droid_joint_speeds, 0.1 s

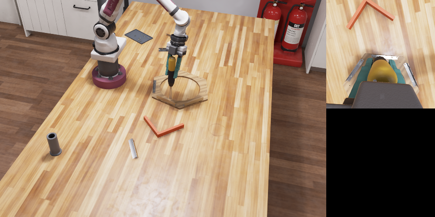R joints 6 20 109 -38 65 97, 343 -105 175, -9 -28 -96, -95 31 0, 31. Camera 603 -1361 1107, -17 73 -66, 97 25 2

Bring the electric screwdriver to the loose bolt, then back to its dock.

[0.02, -0.04, 0.02, 0.00, 0.02, -0.03, 1.00]
